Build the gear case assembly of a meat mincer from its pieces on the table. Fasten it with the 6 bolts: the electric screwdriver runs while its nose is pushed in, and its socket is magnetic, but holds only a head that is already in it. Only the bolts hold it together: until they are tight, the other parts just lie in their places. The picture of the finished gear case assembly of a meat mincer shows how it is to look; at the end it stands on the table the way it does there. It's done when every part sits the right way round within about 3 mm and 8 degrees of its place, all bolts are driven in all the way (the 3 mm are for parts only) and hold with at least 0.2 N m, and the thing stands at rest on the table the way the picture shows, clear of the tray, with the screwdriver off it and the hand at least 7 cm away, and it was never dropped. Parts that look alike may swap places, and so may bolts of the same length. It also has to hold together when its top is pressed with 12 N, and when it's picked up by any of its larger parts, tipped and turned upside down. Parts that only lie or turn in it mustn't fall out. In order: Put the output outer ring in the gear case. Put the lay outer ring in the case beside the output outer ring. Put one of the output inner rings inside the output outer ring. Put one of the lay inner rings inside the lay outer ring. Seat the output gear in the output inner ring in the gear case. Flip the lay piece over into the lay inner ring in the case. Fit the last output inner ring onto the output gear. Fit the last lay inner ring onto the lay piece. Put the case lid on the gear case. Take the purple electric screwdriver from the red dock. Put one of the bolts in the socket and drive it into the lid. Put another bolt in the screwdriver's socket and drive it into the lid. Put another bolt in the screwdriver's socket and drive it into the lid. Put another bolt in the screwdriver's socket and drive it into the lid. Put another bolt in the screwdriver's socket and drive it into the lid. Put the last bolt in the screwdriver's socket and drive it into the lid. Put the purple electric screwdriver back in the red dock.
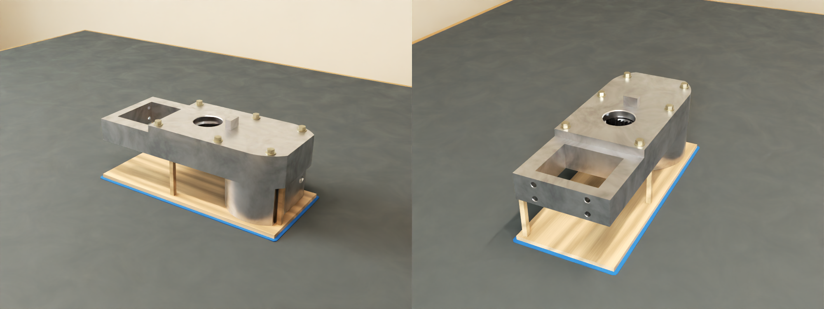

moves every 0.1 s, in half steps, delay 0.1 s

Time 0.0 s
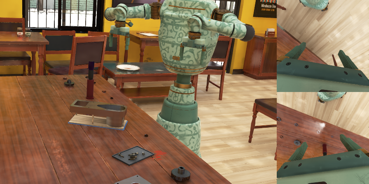C516 R476594792500600500584500446110e456550862 L578593727500600500584500446110e649549738

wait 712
B501500498
B504499495
R500500500 L500500500 B506498492
B509498489
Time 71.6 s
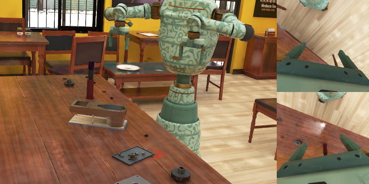C516 R475593793500600500584500445110e456550862 L576593727500600500583500445110e647549737

B511497486
B513497483
B516496481
B518496478
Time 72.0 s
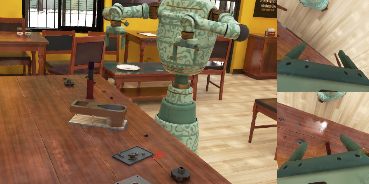C516 R468594795500600500581500441110e453550864 L567593724500600500581500441110e639549732

B520495475
B521494472
B523494471
B525494469
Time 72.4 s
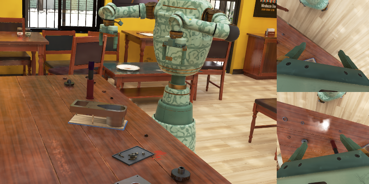C516 R457594798500600500576500435110e447550868 L550593720500600500576500435110e624549723

B526493468
B526493467
B527493465
B528492464
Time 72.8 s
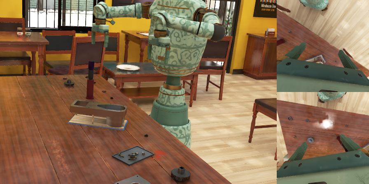C516 R443594803500600500570500429110e441550874 L529593717500600500570500428110e603549713

B529492464
B528493465
B528493465
B528492465
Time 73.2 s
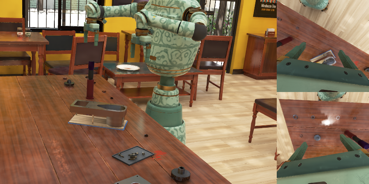C516 R429594811500600500562500422110e434550882 L505593716500600500562500421110e578549704

B527492466
B526493466
B525494468
L503498501 B524494470
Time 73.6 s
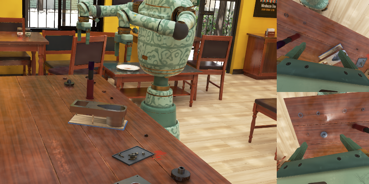C516 R416594820500600500554500416110e428550890 L482593718500600500554500416110e554549699

B522494472
B520494474
B519495476
B517496479
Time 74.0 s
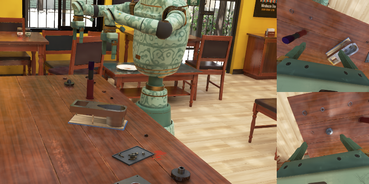C516 R407594827500600500547500412110e424550896 L464593721500600500547500412110e533549696

B515497482
B513497484
B510497487
B507498491
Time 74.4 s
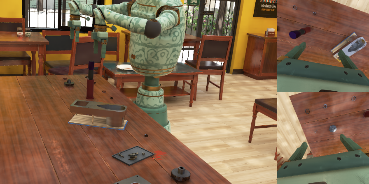C516 R401594833500600500542500409110e422550901 L453593723500600500542500409110e520549695

B505499494
hold
hold
hold
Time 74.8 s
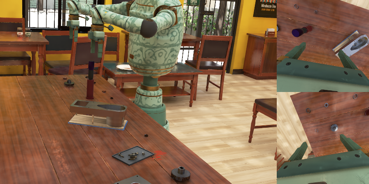C516 R399594834500600500541500409110e421550903 L449593724500600500541500409110e515549694

hold
hold
hold
hold
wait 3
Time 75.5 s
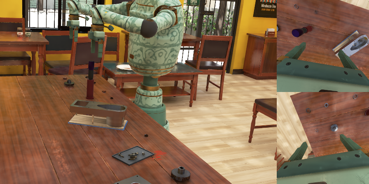C516 R399594834500600500541500409110e421550903 L450593724500600500541500409110e515549694

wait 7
R500496500 L501498502
Re496506500 L501496502e498506496
hold
R503500501e489514501 Le495514491
Re489514501 Le493514490
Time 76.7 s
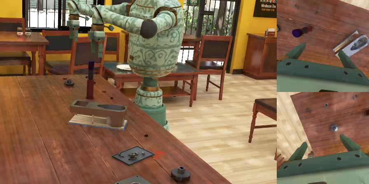C516 R399594834500600500541500409110e420551903 L450593724500600500541500409110e514550694

Re487518500 L502500499e492518489
Re487514500 Le493514490
hold
R501498502e488514499 L503498501e492514493
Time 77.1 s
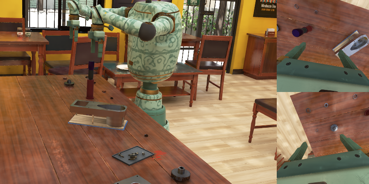C516 R399593834500600500541500409110e418554903 L449593724500600500541500409110e513553692

Re488516499 Le491516491
hold
R497500499e488510499 L497500499e492510493
hold
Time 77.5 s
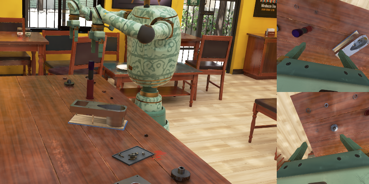C516 R399593834500600500541500409110e417557903 L450593724500600500541500409110e512556691

R503504501e490512499 Le493512495
L500498500
hold
hold
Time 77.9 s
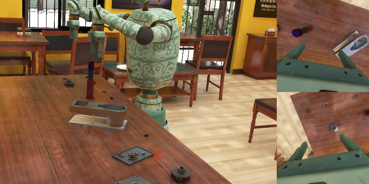C516 R399594834500600500541500409110e415559902 L450593724500600500541500409110e511558691

hold
hold
hold
hold
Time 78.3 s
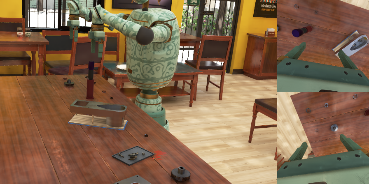C516 R399594834500600500541500409110e415558902 L450593724500600500541500409110e511558691

hold
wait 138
R503498501
R507500508
R511506517
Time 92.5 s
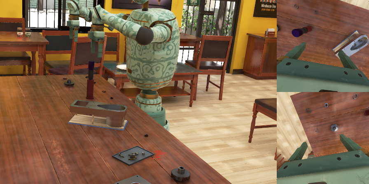C516 R400594834500600500541500409110e415558902 L450593724500600500541500409110e511558691

R519518531
R527532545500500500460
R534552554500500500460
R538568557500500500460
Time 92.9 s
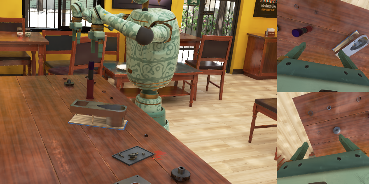C516 R404599842500600500541500409087e418561909 L450593724500600500541500409110e511558691

R537580555500500500488
R532586551
R529588546
R528588544
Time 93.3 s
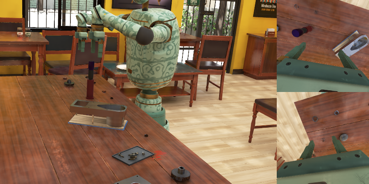C516 R411616853500600500541500409060e427568922 L450593724500600500541500409110e511558691

R526590540
R524590537
R524592535
R521590534
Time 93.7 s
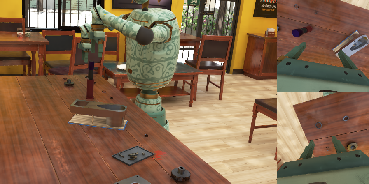C516 R416636861500600500541500409060e435574930 L450593724500600500541500409110e511558691

R519584531
R516576525
R515558519
R509538513
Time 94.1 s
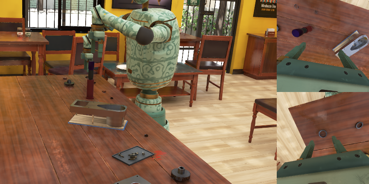C516 R420653867500600500541500409060e439577933 L450593724500600500541500409110e511558691

R505518509
R502506504
hold
hold
hold
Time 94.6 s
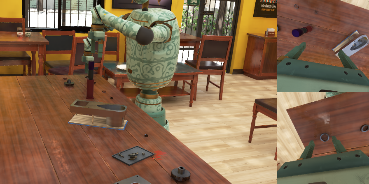C516 R421657868500600500541500409060e440578934 L450593724500600500541500409110e511558691

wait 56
R502502499500500500486
R503510496
R503520494
R503526494
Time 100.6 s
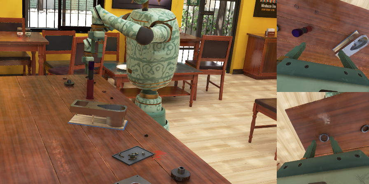C516 R421658868500600500541500409046e440579934 L450593724500600500541500409110e511558691

R503526494
R501520497
R502512499
R501506502
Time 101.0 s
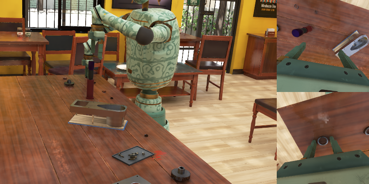C516 R421663867500600500541500409046e439582932 L450593724500600500541500409110e511558691

R501504502
hold
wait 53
R500496500
R500494500502500499497
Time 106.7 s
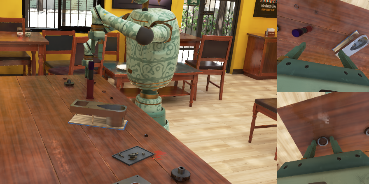C516 R421664867500600499541500409046e439582932 L450593724500600500541500409110e511558691

R500494500
R500498500500500500497
hold
R501500502500500500497
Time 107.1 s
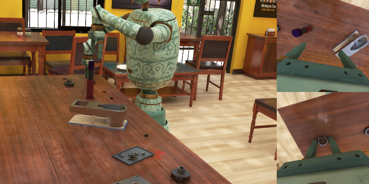C516 R421663867500600500541500409039e439582932 L450593724500600500541500409110e511558691

hold
R503498501500500500497
hold
R500500500500500500497
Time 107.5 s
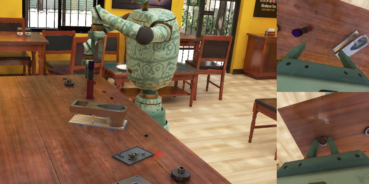C516 R421663867500600500541500409034e439582932 L450593724500600500541500409110e511558691

hold
hold
R502498499500500500496
R502498499500500500509
hold
R500500500
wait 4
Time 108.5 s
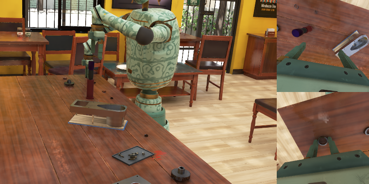C516 R421663867500600500541500409034e439582932 L450593724500600500541500409110e511558691

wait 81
R501498502500500500490
R501494502 L505502493
R500486500 L509506484
R501470490 L515518469
R503454480 L520532457
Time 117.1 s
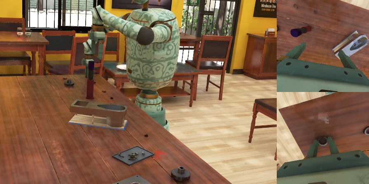C516 R421662867500600500541500409033e439581932 L450594722500600500541500409110e512559690

R505440463 L523550451
R508430448 L526564447
R510426435500500500500 L524574448
R512424425 L523580454
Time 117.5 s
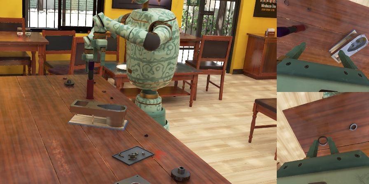C516 R422650860500600500541500409033e436580929 L455604712500600500541500409110e521565688

R512428421 L520574462
R512430416 L517564468
R511432415 L511546478
R511432415 L507530487
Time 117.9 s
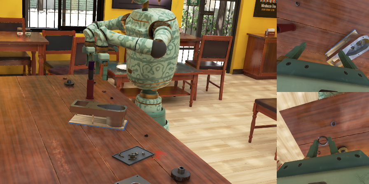C516 R424635844500600500541500409033e425581916 L459619704500600500541500409110e529573687

R513436415 L504514495
R514438413
R513442411 L502498499500502500500
R514442408 L500498500
